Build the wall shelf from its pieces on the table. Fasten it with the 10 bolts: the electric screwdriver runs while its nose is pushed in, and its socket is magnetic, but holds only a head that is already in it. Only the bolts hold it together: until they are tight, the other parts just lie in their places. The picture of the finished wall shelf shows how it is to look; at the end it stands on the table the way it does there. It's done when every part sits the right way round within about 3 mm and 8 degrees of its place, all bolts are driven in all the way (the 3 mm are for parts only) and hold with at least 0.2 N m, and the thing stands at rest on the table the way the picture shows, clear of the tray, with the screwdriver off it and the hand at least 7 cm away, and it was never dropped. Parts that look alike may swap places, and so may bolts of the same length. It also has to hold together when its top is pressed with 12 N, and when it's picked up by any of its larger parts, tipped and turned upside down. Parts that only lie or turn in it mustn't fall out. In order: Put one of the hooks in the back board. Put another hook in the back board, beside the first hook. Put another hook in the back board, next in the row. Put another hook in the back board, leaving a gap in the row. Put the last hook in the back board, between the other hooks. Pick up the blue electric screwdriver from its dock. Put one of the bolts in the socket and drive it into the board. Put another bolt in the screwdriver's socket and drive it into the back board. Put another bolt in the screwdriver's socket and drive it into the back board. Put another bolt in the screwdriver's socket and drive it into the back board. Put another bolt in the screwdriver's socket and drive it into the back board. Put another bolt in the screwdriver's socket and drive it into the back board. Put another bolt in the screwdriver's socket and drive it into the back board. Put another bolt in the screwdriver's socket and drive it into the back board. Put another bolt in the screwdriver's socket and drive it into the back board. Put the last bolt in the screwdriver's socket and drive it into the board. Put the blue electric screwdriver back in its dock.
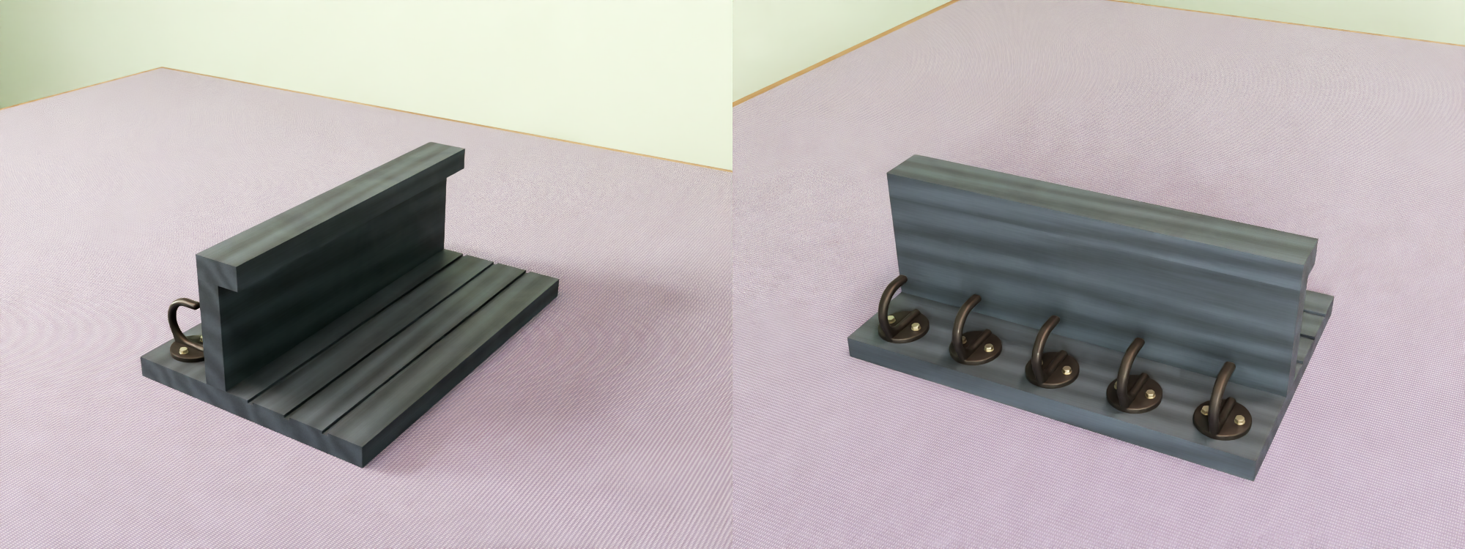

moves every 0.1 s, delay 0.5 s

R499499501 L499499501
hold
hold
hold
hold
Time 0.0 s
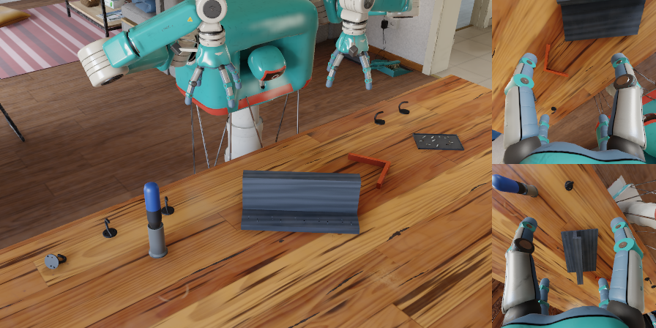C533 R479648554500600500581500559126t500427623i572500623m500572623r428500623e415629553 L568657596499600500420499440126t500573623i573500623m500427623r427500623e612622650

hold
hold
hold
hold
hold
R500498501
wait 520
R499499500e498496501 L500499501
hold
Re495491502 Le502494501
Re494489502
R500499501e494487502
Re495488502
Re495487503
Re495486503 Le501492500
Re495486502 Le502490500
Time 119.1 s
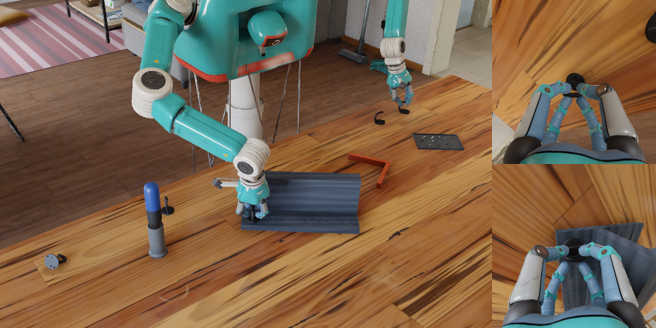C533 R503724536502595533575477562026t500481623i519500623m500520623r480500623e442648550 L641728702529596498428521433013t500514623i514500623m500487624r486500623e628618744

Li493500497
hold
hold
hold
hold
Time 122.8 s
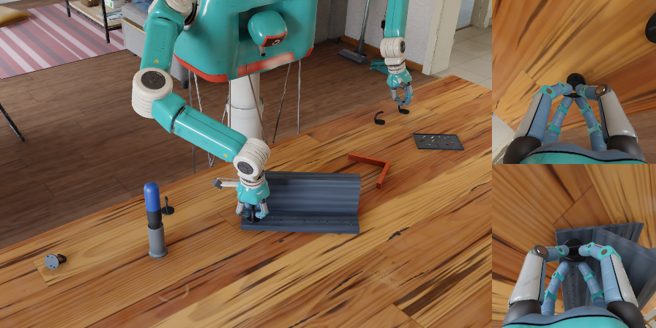C533 R503724536502595533575477562026t500481623i519500623m500520623r480500623e442648550 L641728702529596498428521433010t500512622i513500623m500489623r489500623e628618744

R500473497 L507466499m501507497
R500471499 L510463498m501507497
R499469502500501500500 L514458497m501507496
R499468506 L516455497m501507496
R499469507 L516457498m501507496
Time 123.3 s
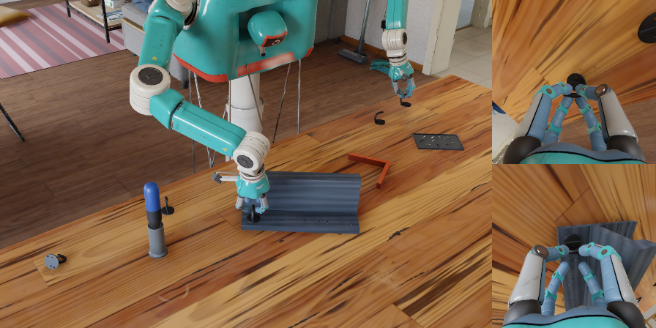C533 R503717535502595533575477562026t500481623i519500623m500520623r480500623e441645550 L641719701530596498428521433010t500512622i513500623m500489623r489500623e627612746

R499472506 L514462499m501507497
R500478505 L511471500m501507497
R500484503 L507480501m501507497
R500492502 L503489501m501507496r505501497
Lm501507496r505501497
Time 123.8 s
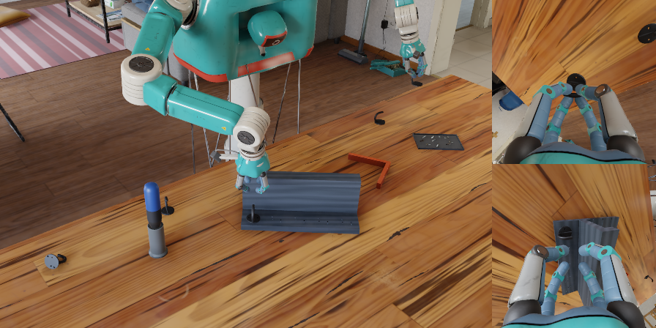C533 R503702535502595532576477561026t500481623i519500623m500520623r480500623e437638548 L648698700529596498428521433010t500512622i513500623m500489623r489500623e620597751

Lm501507496r505501497
Lm501507497
Lm501507497
Li492501496m501507497
Lm501507497r505501498
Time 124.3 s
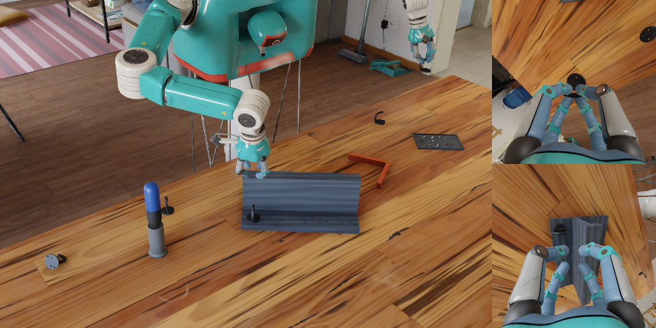C533 R503693537502595532576477561026t500481623i519500623m500520623r480500623e435633547 L652687700529596498428521433010t500512622i513500623m500489623r489500623e615591753

Lm501507497r505501498
R499498500 L500498500i493501497m501507497r505501498 B500500497
R496498500 L500498497i493501497m501507497 B499500492
R491498500500502500500 L501498491500502500500i493501497m501507497 B499500484
R486498501500503500500e487494501 L501498487500503500500m501507496r506501497 B499500477
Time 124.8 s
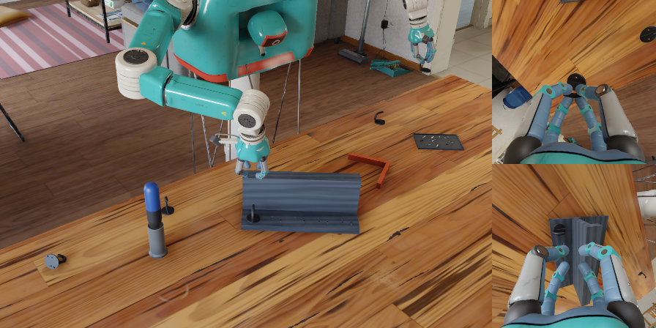C533 R503694537502595533576477561026t500481623i519500623m500520623r480500623e435633547 L652687700529596498428521433010t500512622i512500623m500489623r489500622e615591753

R484499501500503500500 L501499485500503500500m501507496r506501497 B498499471
R486498500500503500500 L500499484500503500500m501507496r506501497 B498498465
R486498500500503500500 L499498484m501507497r505501498 B498497460
R486499500500502500500 L499498484500502500500m502507497r505501498 B497496454
R486498501500502500500 L498498486500503500500m502507497r505501498 B497495448
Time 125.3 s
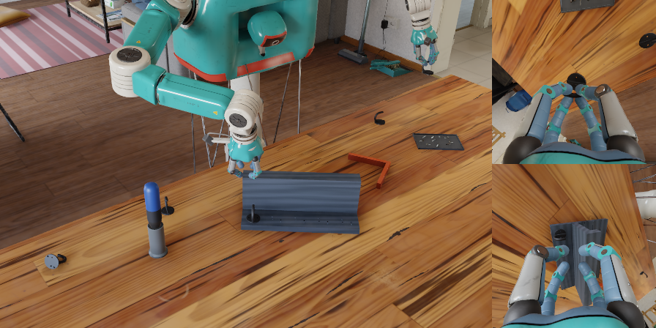C533 R496693537503595532578477558026t500481623i519500623m500520623r480500623e431633549 L654687693529596497425521437010t500512622i512500623m500489624r489500623e618592751

R486498502500503500500 L497499486500503500500i492501496m502507496r505501497 B497494442
R486499502500503500500 L496499485500503499500i492501496m502507496r505501497 B496493437
R486499502500502500500 L495498485m502507497r505501498 B496491432
R485498504500502500500 L494498487500502500500i493501497m502507497r505501498 B496489426
R486499504500503500500 L493498487500503500500i493501497m501507497r505501498 B497487423
